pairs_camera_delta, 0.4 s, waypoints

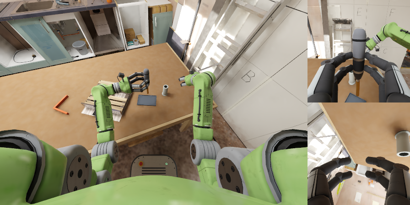R 232 -167 732, 0 -27 96, -92 38 11, 30, tips 18 -23 131, 18 23 131, -18 23 131, -18 -23 131. L -46 -129 616, 94 -29 18, 34 79 -50, 23, tips 19 19 146, 18 -20 146, -18 -20 146, -18 19 146. Base. Head 0 58. Camera 1469, 0 -53 -85

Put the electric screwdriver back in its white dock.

R: position x=+0 y=+0 z=+0 index index_x=+0 index_y=+0 index_z=+0 middle middle_x=+0 middle_y=+0 middle_z=+0 ring ring_x=+0 ring_y=+0 ring_z=+0 | L: position x=+14 y=-9 z=+3 rotation rx=+0.0 ry=-0.5 rz=-0.8 grip=-15 thumb thumb_x=+0 thumb_y=-30 thumb_z=-15 index index_x=+0 index_y=+44 index_z=-29 middle middle_x=+0 middle_y=+45 middle_z=-29 ring ring_x=+0 ring_y=-43 ring_z=-26 | base forward=+0 left=+0 turn_left=+0.0
